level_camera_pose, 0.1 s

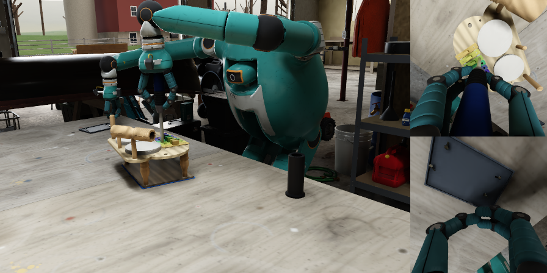R -411 341 1573, -1 100 0, 23 1 97, 0, tips 0 -5 128, 12 3 129, -12 4 130. L -130 178 1007, 4 100 3, -99 4 13, 17, tips 0 18 145, 12 -18 146, -12 -15 147. Base. Camera 383, -1 26 96, 100 3 0
R397585643499600500523501597000t500500500i500500500m500500500 L467545502504600503401504513017t500500500i500500500m500500500 B500500500

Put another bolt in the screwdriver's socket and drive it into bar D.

Rt500501499m500498499 L467545502504600503401504513002t500474487i500527487m500515494
